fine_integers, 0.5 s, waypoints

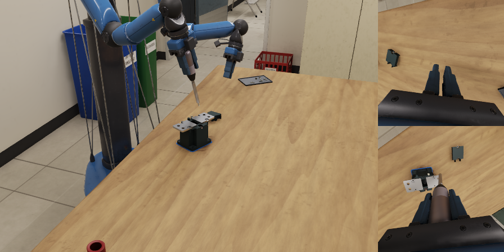R 611 -60 273, 10 27 -96, -16 95 25, 35. L 404 335 92, 10 -41 -91, -27 86 -42, 13. Base. Camera 1642 -910 737, -69 56 -46, 64 77 -2
61139,-5962,27285,-2274,29844,3948,3488,40374,33533,9249,-4519,29966,-6720,1274,0,0,0

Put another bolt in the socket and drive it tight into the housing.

69183,-9942,26529,-3302,30351,542,2638,40445,40790,7483,5836,29102,-3672,1475,0,11,-1
